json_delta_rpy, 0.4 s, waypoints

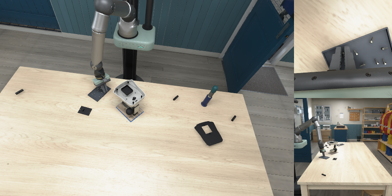R 484 -109 777, 18 18 -97, 70 -72 -1, 6. Base. Camera 1219 159 1788, -57 4 -82, -7 99 9

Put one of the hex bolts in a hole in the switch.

{"arm": {"position": {"x": -0.3, "y": 0.4, "z": 6.0}, "grip": 0.00}, "base": {"forward": 0.0, "left": -0.2, "turn_left": 0.0}}
